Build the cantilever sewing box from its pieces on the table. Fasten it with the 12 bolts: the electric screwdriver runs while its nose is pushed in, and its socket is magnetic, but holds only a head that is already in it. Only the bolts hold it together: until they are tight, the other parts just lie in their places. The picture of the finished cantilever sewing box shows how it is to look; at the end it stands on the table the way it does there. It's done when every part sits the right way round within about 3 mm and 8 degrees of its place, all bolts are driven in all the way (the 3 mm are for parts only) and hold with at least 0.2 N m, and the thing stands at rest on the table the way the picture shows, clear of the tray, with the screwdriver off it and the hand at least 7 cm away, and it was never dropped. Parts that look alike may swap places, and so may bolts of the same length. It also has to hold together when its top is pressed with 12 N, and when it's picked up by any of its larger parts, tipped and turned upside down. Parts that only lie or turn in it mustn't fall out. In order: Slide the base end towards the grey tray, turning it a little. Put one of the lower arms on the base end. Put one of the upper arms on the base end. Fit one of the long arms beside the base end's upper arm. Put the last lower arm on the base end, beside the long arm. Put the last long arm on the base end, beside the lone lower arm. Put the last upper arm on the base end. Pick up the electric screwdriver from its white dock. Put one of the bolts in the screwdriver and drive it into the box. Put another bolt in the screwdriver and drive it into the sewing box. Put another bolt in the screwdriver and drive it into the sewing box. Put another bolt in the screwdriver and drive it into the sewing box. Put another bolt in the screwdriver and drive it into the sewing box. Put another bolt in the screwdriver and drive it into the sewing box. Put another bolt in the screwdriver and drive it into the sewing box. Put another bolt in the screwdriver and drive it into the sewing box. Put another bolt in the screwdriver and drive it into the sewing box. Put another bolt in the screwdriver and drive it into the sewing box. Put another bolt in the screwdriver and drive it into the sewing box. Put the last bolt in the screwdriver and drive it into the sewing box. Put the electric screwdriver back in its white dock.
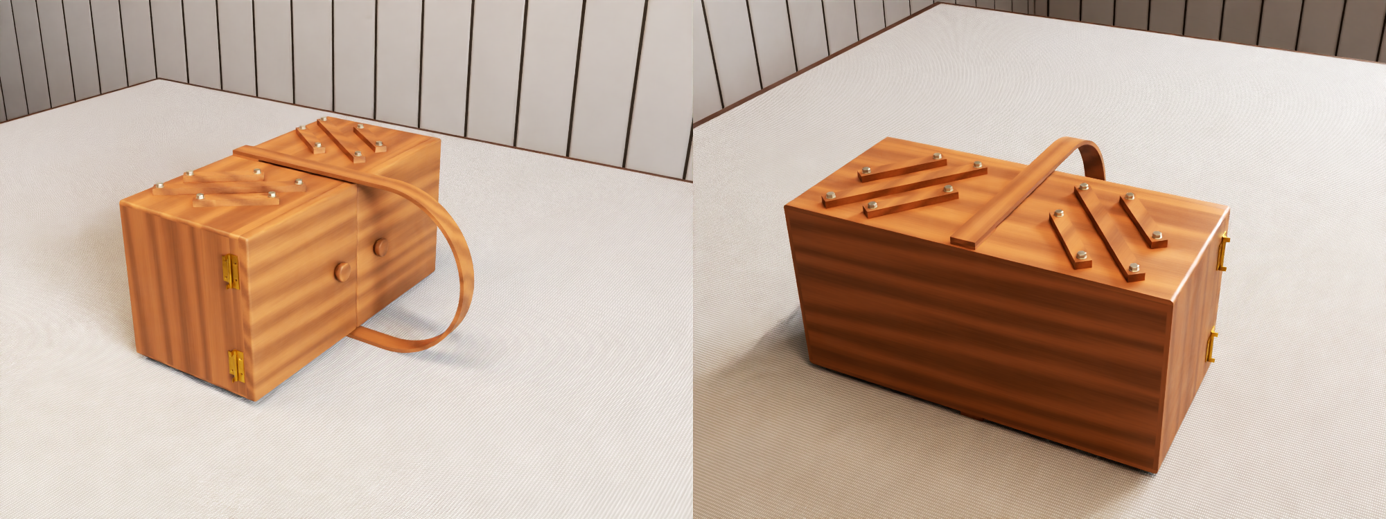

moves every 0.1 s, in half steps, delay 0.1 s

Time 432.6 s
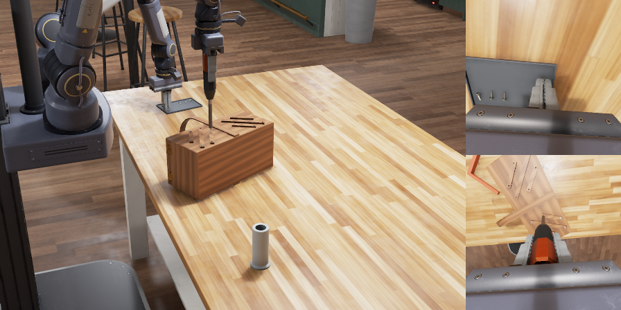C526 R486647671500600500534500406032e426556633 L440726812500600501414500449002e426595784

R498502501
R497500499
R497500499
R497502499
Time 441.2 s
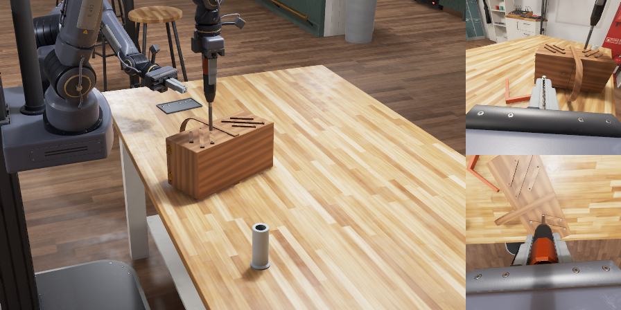C526 R486648672500600500539500408032e427556633 L463683746576517437436500423002e376622825

R480460556500502500500
R473466578
R468472594500502500500
R467478596
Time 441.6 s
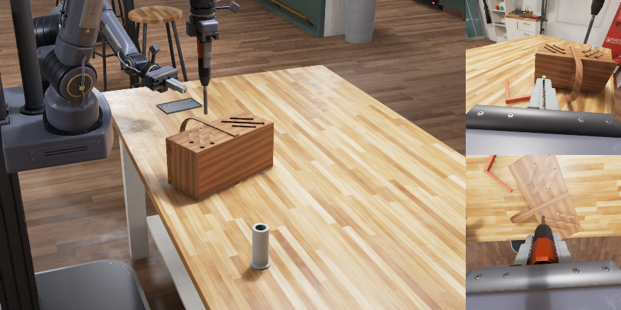C526 R482641686500600500538500407032e426556636 L463683746576517437436500423002e376622825

R467482596
R468486598502502499500
R469488600
R466488599500502500500
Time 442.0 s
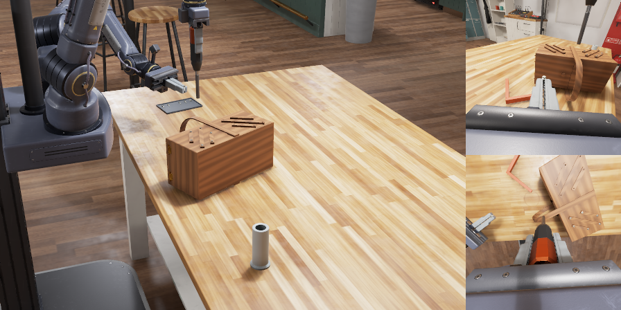C526 R475637708501600500537500407032e429556646 L463683746576517437436500423002e376623825

R466490599501502502500
R466494599503502501500
R466496595502502499500
R469500582
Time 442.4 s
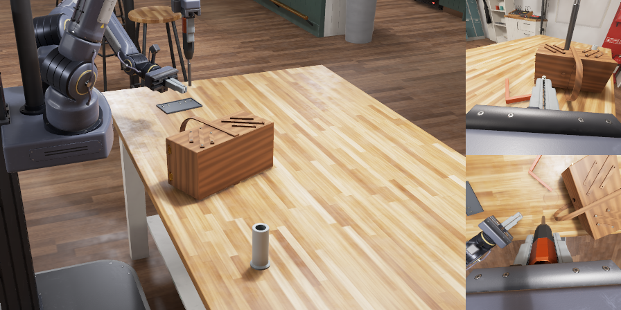C526 R468636730500600500535500406032e433558660 L463683747576517437436500423002e376623825

R475504568 L498498496
R484506542
R492506520500502500500
R495504512
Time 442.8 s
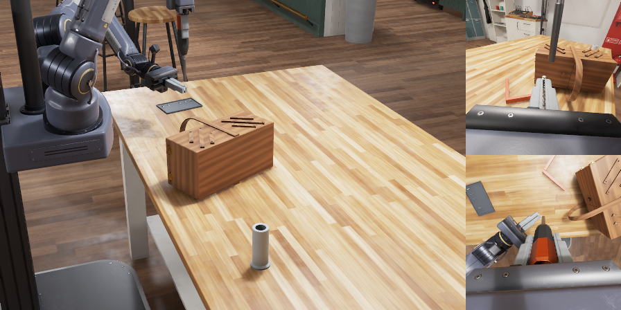C526 R463638744500600500535500406032e433561672 L463683747576517437436500423002e376623825

R497502511
R497502511
R497502508
R497500504
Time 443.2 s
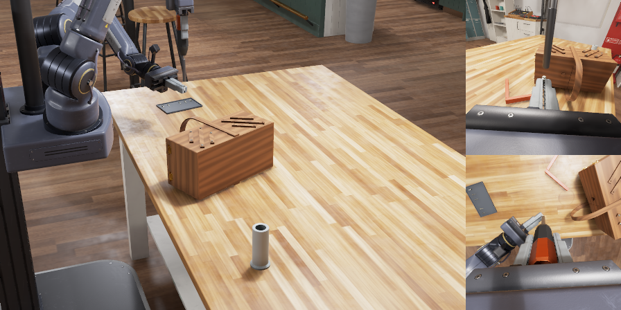C526 R463639747500600500534500406032e434563675 L463683746576517437436500423002e376623825

hold
hold
hold
hold
hold
hold
hold
hold
hold
hold
hold
hold
hold
R498496496
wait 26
L499494498
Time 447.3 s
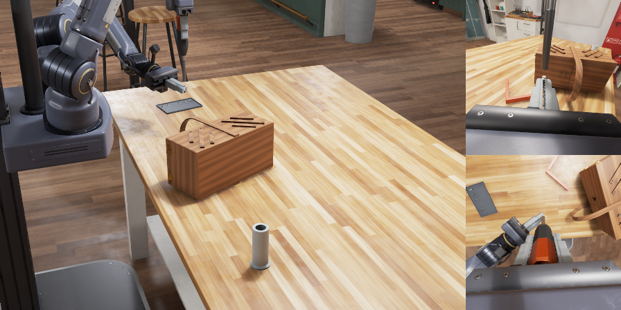C526 R463639747500600500534500406032e434563676 L463683747576517437436500423002e376623825

L499490498
L499486498
L499484498
L499486498
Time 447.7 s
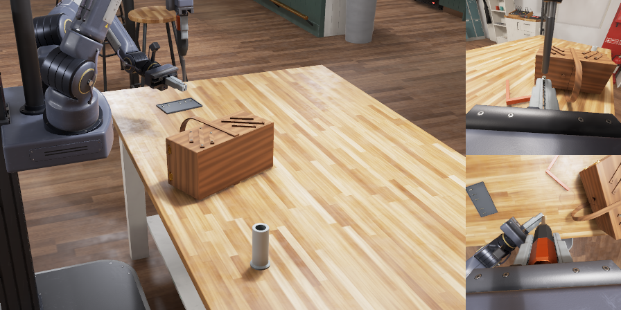C526 R463639747500600500534500406032e434563676 L463681747576517437436500423002e376621825

L499490498
L498494496
L498494496
hold
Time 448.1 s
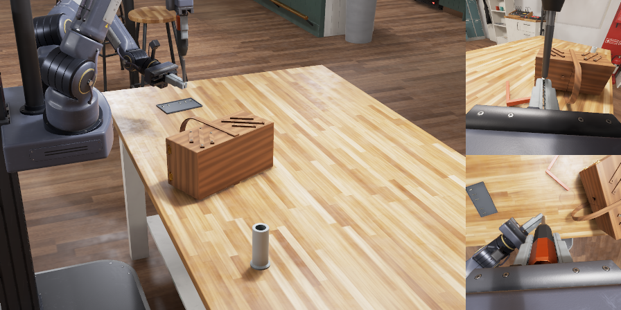C526 R463639747500600500534500406032e434563676 L463680747576517437436500423002e375619825

hold
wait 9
R498498496500492500500
R499498498500478500500
R501498497500470500500
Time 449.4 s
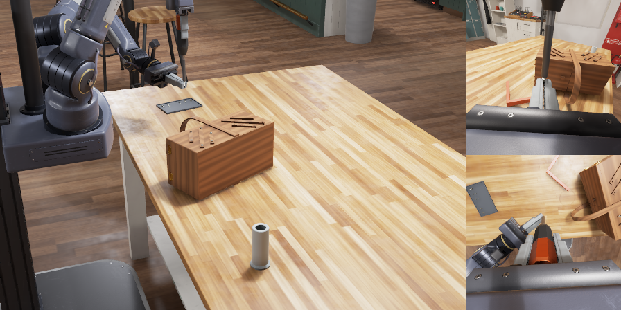C526 R463639747500600500536500407032e434563676 L463679747576517437436500423002e375619825

R501498497500466500500
R498498496502464499500
R498498496502466499500
R499498498500466500500
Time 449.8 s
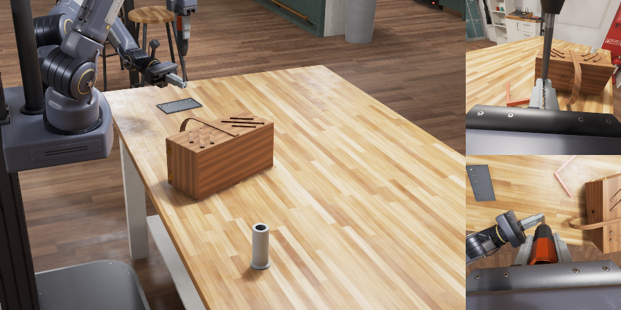C526 R463639747500600500558500419032e436564675 L463679747576517437436500423002e375619825

R499498498499466498500
R499498498501464497500
R498498496502464499500
R498498496500466500500
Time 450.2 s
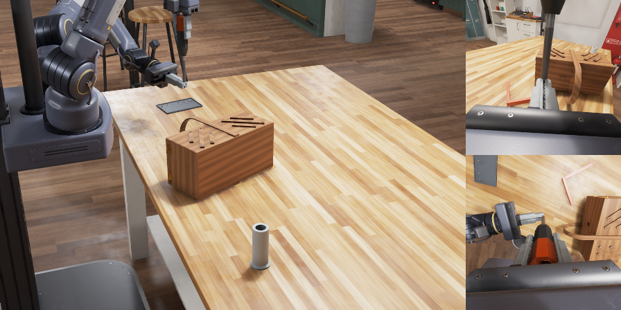C526 R462640747500600500578500437032e437564674 L463679747576517437436500423001e375619825

R499500498500466500500
R499498498500464500500
R499498498500466500500
R498498496502476499500
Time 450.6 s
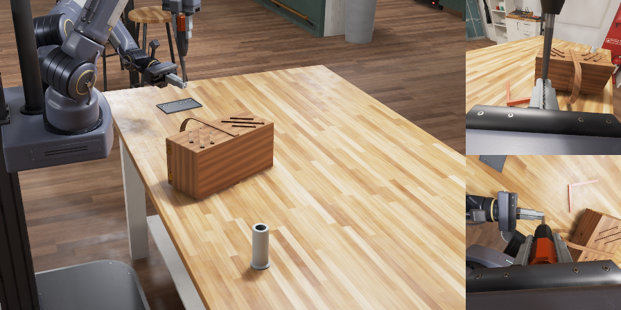C526 R462640747500600500592500461032e439565674 L463679747576517437436500423001e375619825

R498498496502498499500
R498498496500512500500
hold
hold
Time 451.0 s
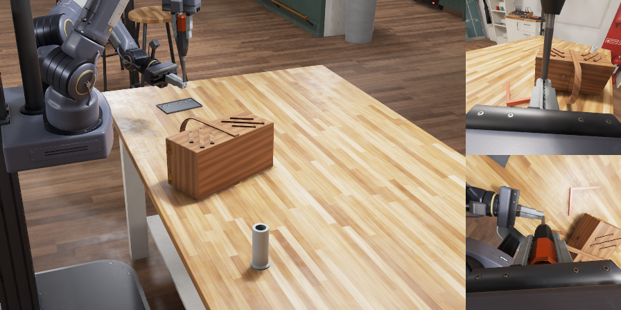C526 R462640747500600500594500466032e440565673 L463679747576517437436500423001e375619825

hold
hold
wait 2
Re491496505
hold
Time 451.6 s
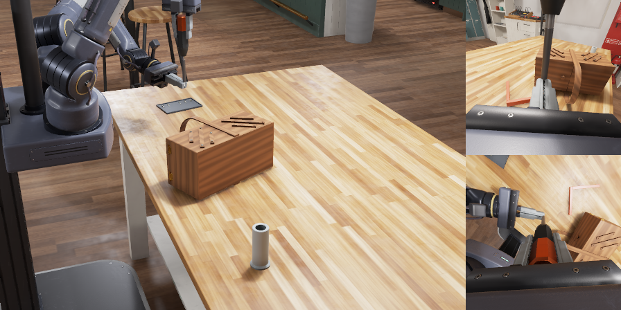C526 R462640747500600500594500465032e439565673 L463679747576517437436500423001e375618825

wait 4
L499498498500500500514
L499498498500500500510
hold
hold
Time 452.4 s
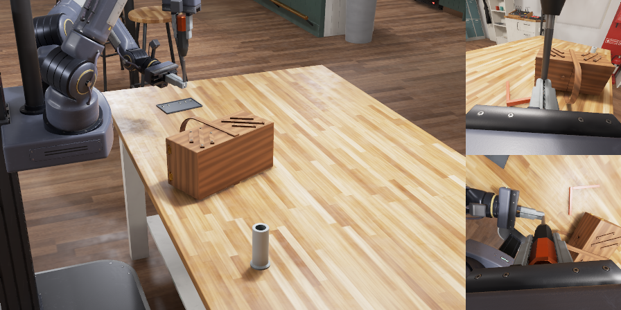C526 R462640747500600500594500465032e438565674 L463679747575517437436500423001e375618825

hold
hold
hold
hold
hold
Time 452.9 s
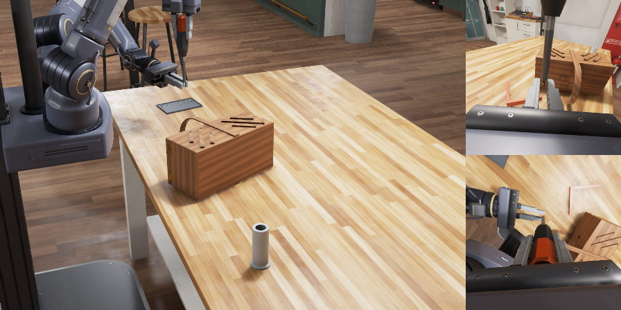C526 R462640747500600500594500465032e438565674 L463679747576517437436500423011e375618825

hold
L498500496
L498508496
L498516496
L499520498
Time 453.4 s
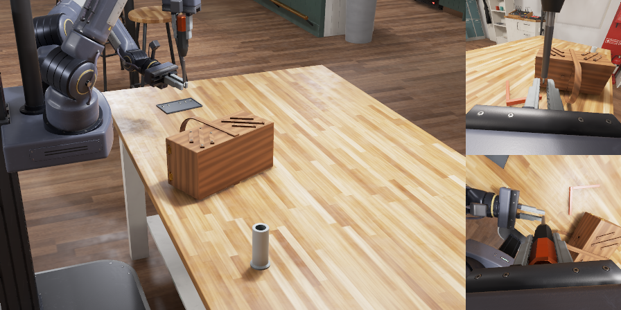C526 R462640747500600500594500465032e438565674 L463681747576517437436500423011e375619825

L499518498
L498512496
hold
hold
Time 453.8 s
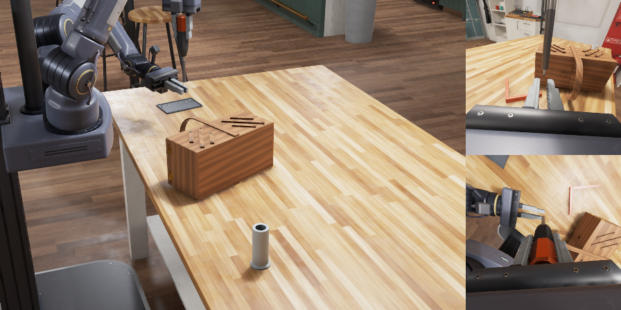C526 R462640747500600500594500465032e438565674 L463684747575517437436500423011e376623825

hold
hold
hold
hold
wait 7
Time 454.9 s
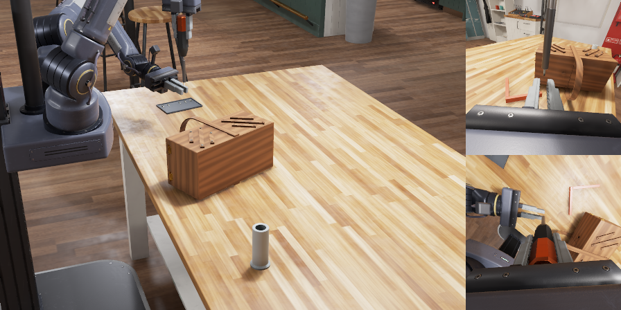C526 R462640747500600500594500465032e438565674 L463684747575517437436500423011e376623825

hold
R500496496502502499500 L499498498502500499500
R506496490502510499500 L498500501513502495500
R518498479500516500500 L497502504529506491500
R539498462500524500500 L495508512546510485500
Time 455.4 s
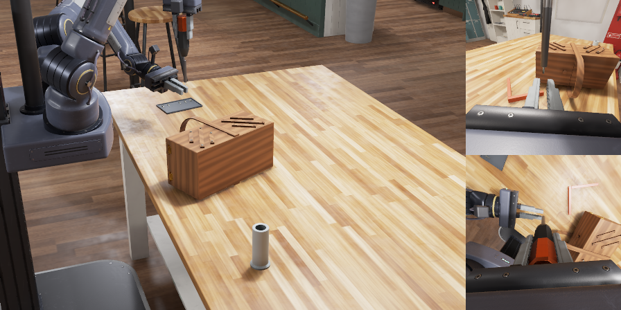C526 R464640746500600501592500460032e438564673 L462684747575520437435507424011e376622825

R554498444500530500500 L492514520560516480500
R567500433500532500500 L490516528568522478500
R575502427500532500500 L487518536569526477500
R574500430499530498500 L487520541566528479500
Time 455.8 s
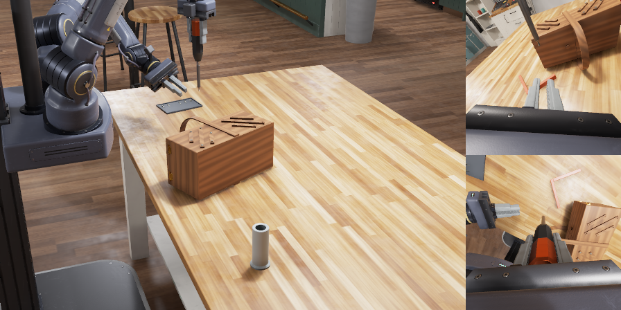C526 R477641734500600501581501441032e440563667 L461688753571538440430548447011e375613824

R573498432499528498500 L487522541565530482500
R575498431500528500500 L487522543565534482500
R576498430500528500500 L485522544563536483500
R576498430500528500500 L486522546561540483500
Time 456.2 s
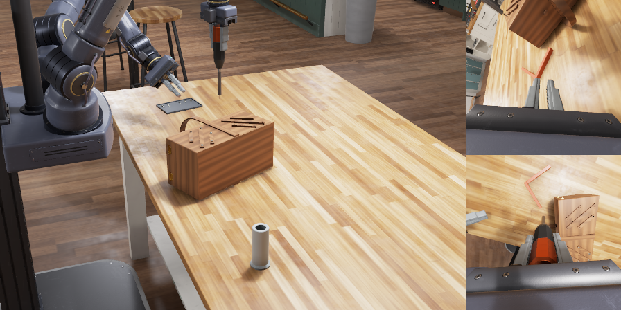C526 R494641719500600500566500425032e443564661 L458692763564556447432573496011e377601819

R575500429500530500500 L485522549561544486500
R576504430499530498500 L483524550559548487500
R574508434499528498500 L481524550555548489500
R568508435500526500500 L481522550553550490500
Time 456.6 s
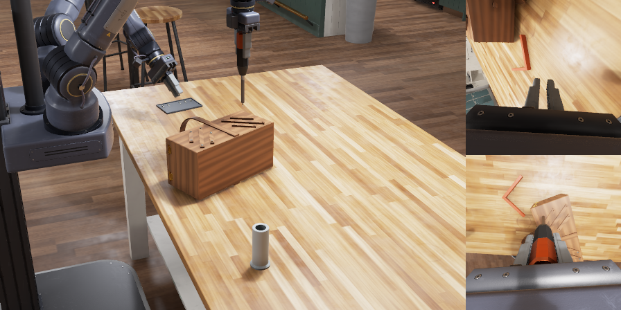C526 R511642704500600500547500412032e449567658 L455698775554572456449569551011e381591813

R561506441500524500500 L483520550553554493500
R548506454499514498500 L485522549549556494500
R533506469 L484522551547560495500
R513502486 L481522550545560499500
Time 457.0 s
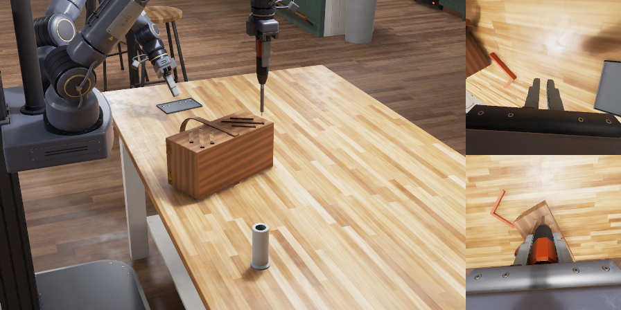C526 R524644693500600500534500406032e455572656 L452702786542584466483544588011e387586808

R502498495 L481522550543562500500
L484522547539562502500
L482524548539564505500
L482522548535566506500
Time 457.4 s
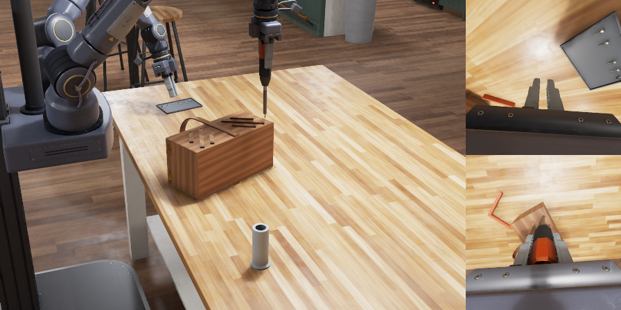C526 R525645692501600500534499406032e456573656 L448708797527594478529514595011e394584804

L482522548532566510500
L482522548529568512500
L484520547525568514500
L483524550524566515500
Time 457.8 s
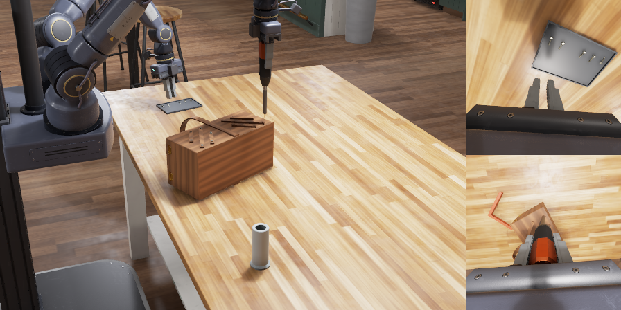C526 R525645692501600500535499406032e456573656 L445713808511599491573498569011e401586801

L482526548519558515500
L485526540512536510500
L487524527
L491514514
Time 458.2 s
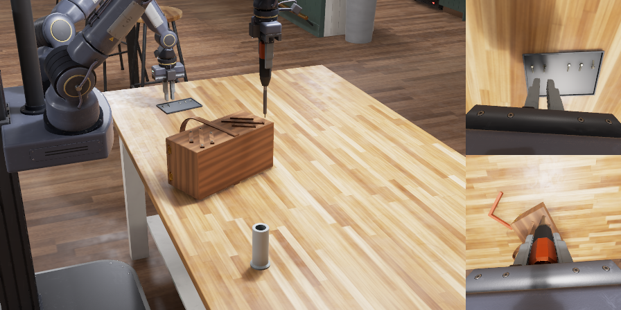C526 R525645692501600500535500406032e456573656 L442719818501600500592499539011e406591801

L497502504500500500500
hold
hold
hold
hold
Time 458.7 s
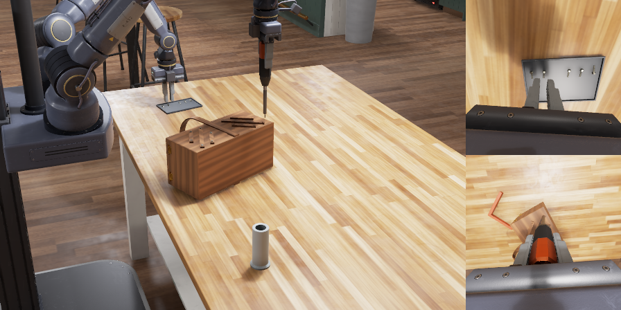C526 R525645692501600500535499406032e456573656 L441720819500600500592500539011e406593803

hold
hold
hold
hold
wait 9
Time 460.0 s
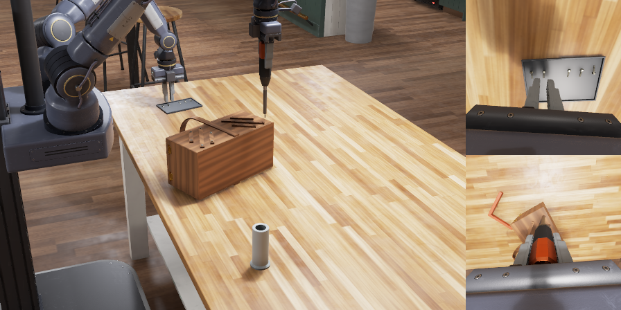C526 R525645692501600500535499406032e456573656 L441720819500600500592500539011e406593803

hold
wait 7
L497500499
R494498497 L499506498
R490500494 L499514498
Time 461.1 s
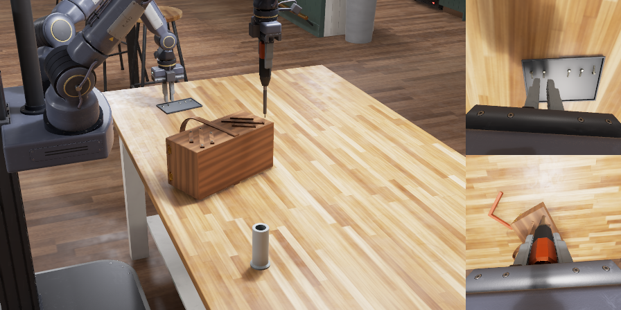C526 R525645692501600500535499406032e456573656 L441720819500600500592500539011e406593803

R492502493 L499514498e514512497
R493504495 L497512499502498499500
L499508498
R495500498 L497506499500500500500
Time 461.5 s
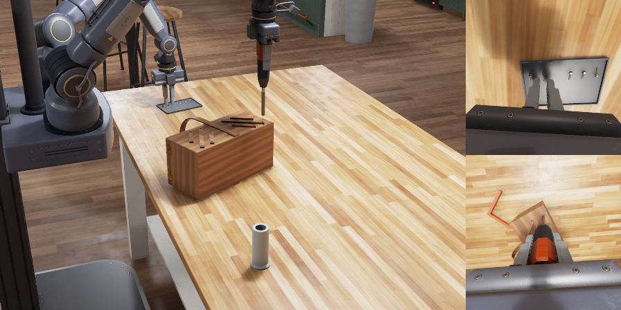C526 R524646691501600500535500406032e455572655 L441723819501600500592499540011e408595802

R496500500 L497504499
R497500499 L497504499
hold
L499502498
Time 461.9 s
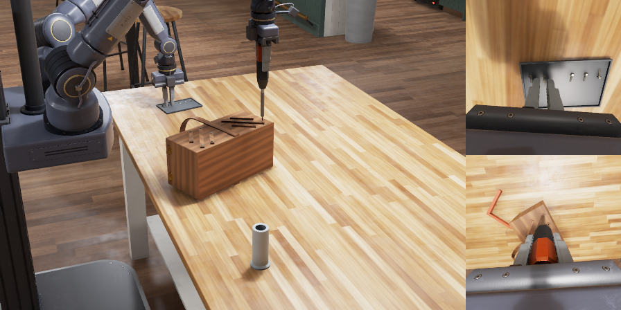C526 R523647691501600500535499406032e455572655 L441725819501600500592499540011e409596803

L499504498
L499504498
L499504498
L499504498
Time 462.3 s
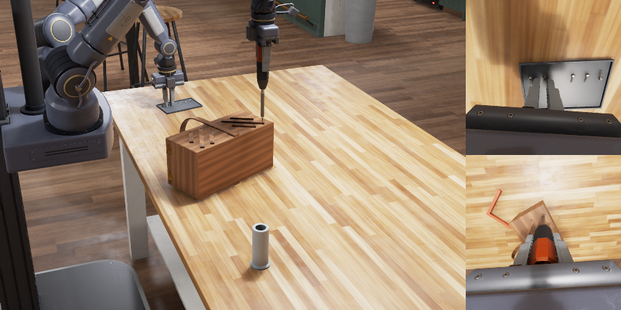C526 R523647691501600500535499406032e455572655 L441726819501600500592499540011e409597803

L499504498
hold
hold
hold
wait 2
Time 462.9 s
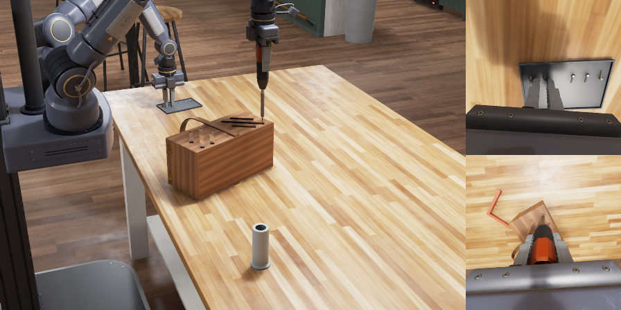C526 R523647691501600500535500406032e455572655 L441726819501600500592499540011e409597803

hold
hold
L499504498500500500489
hold
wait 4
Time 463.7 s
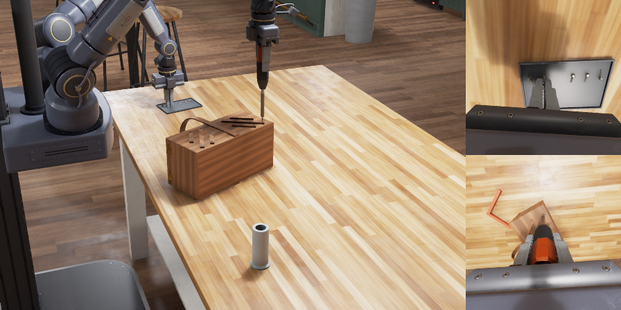C526 R523647691501600500535500406032e455572655 L441726819501600500592499540002e409597803

hold
R498498501
R498500501
R499502498
R499502498
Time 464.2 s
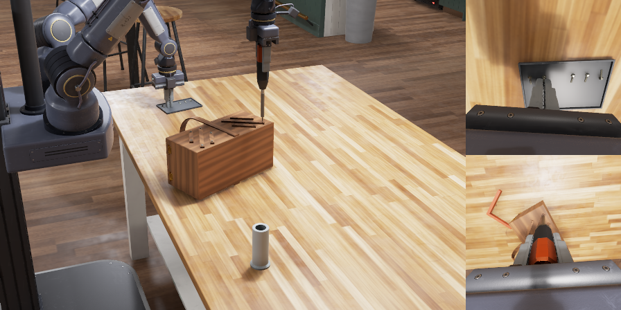C526 R523647692501600500535500406032e455573655 L441726819500600500592500540002e410597803

R499502498
R497502499
R497502499
R497500499
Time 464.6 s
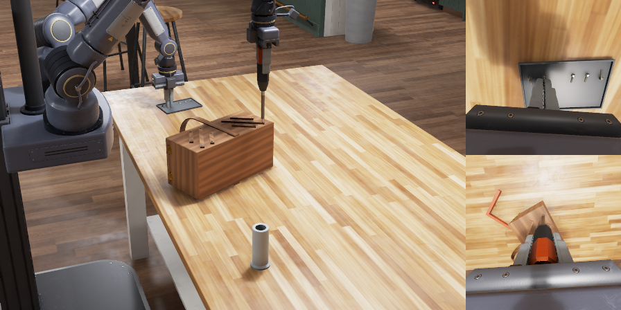C526 R523649691501600500535500406032e455573655 L441726819500600500592500540002e410597803

R499500498
R499500498
hold
R498498501
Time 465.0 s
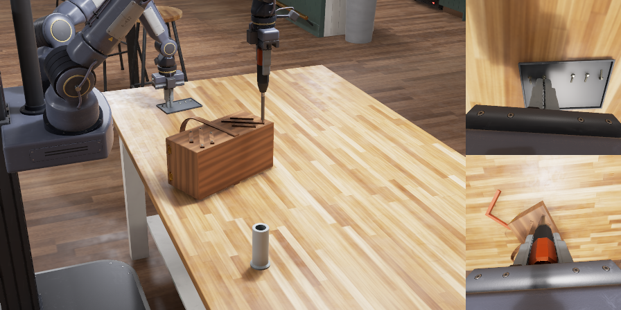C526 R523649691501600500535500406032e456573655 L441726819500600500592500540002e410597803

hold
hold
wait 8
L499498498
R496500497 L498482496499498498500
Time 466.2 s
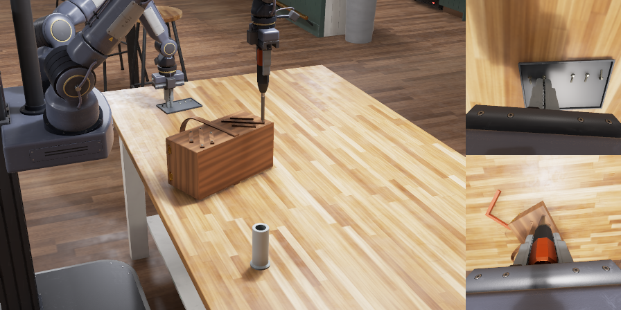C526 R523650692500600500535499406032e456573655 L441726819500600500592500540002e410597803

R496502497502500499500 L502470490497486495500
R496504497 L503466480490464489500
R496506497 L508472473482446487500
R497508499 L512474467477436487500
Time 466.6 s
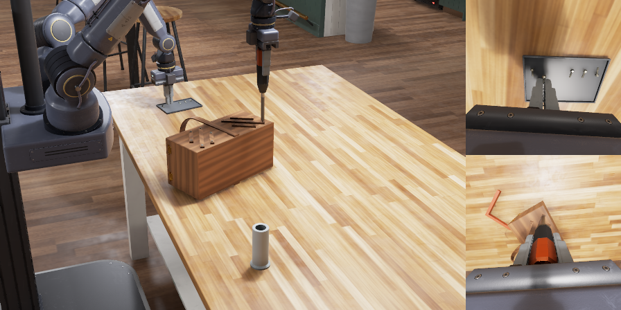C526 R523650691501600500534500406032e455573655 L442721817505600497586497551002e406593803

L514476463476434488500
R499506498 L513476459474434489500
L513474457469434489500
R499508498 L514472454467434493500
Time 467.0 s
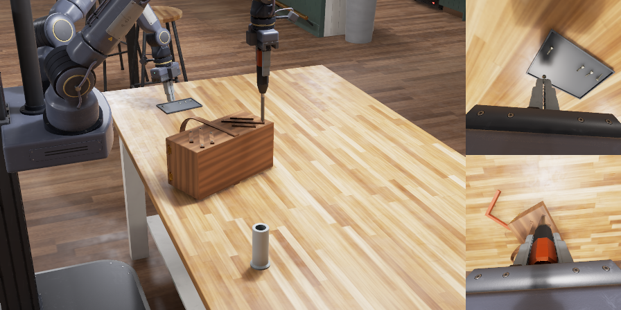C526 R523650691501600500535500406032e456573655 L445716809519597485550504586002e399590806

L512472455464438496500
R499508498 L513474452462440497500
L514474454461440498500
R499508498 L516474453457440500500
